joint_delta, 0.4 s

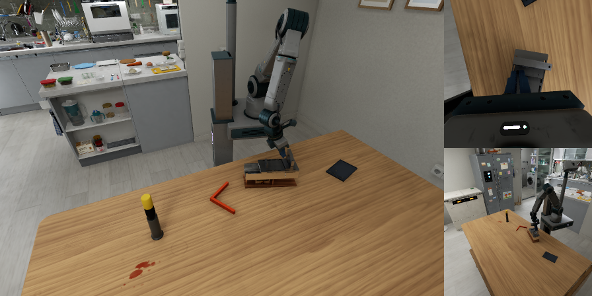R joints 75 30 -26 138 -119 -41 15, 101 -320 148, 40 6 -92, 17 -98 1, 6. Torso joints 572. Base. Camera -274 -1138 811, 9 80 -59, 99 -12 -2

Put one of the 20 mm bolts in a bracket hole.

R502501500501501500496494 B500500500
